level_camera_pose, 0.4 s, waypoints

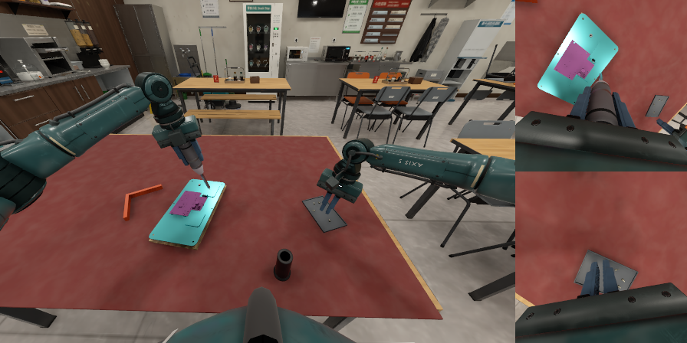R 221 435 365, -19 98 -9, -82 -11 57, 8. L -199 294 441, 17 98 9, 95 -19 26, 36. Base. Camera 519, 0 61 79, 100 0 0
R555609341481598491418489557008 L450573360517598509595481526036 B500500500

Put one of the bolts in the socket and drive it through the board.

R563615345498600498405498531009 L433576371504600503580495560000
